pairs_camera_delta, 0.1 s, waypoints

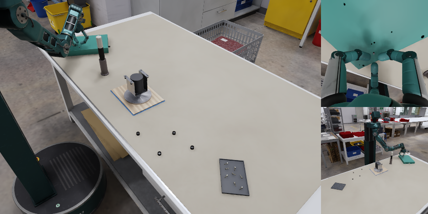R -516 -395 1555, -1 75 67, 62 53 -58, 20, tips 0 -19 136, 16 9 136, -16 9 136. Base. Camera 813, 1 -74 -67

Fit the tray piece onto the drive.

position x=-1 y=+4 z=+4 rotation rx=+0.2 ry=-0.1 rz=-0.4 grip=-1 thumb thumb_x=+0 thumb_y=+0 thumb_z=+0 index index_x=+0 index_y=+0 index_z=+0 middle middle_x=+0 middle_y=+0 middle_z=+0
